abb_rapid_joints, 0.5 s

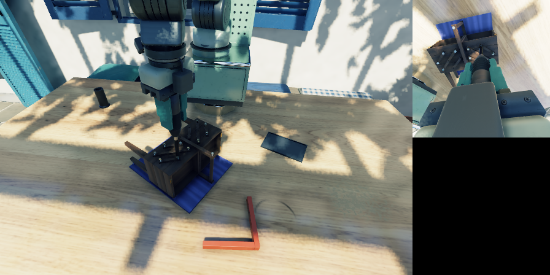R joints 13 32 13 102 -10 47 -55, 482 -54 252, 0 -1 -100, 87 -49 0, 32. Camera 816 61 502, -74 -9 -66, -14 99 1
MoveAbsJ [12.7,32.3,13.4,102.0,-10.0,47.1,-55.0], vmax, fine, tool0;
g_MoveTo 32.4;

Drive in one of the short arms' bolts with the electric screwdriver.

MoveAbsJ [12.6,32.8,13.2,102.3,-10.2,46.4,-54.9], vmax, fine, tool0;
g_MoveTo 22.4;
